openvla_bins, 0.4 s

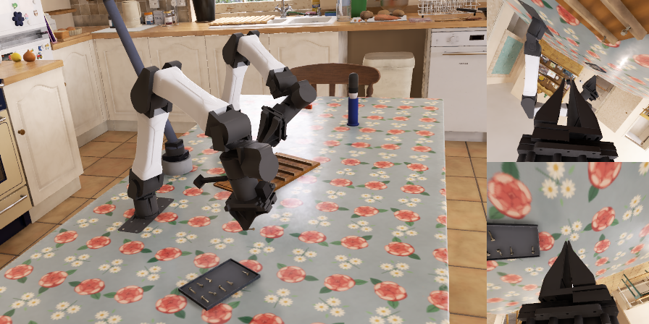R 3 145 1118, 32 83 45, 41 -55 73, 2. L 40 -35 1411, -62 62 -48, 79 48 -39, 12. Camera 1389, -7 -92 -38

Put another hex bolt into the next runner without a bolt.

144 94 173 138 97 79 0 116 126 115 118 132 161 41
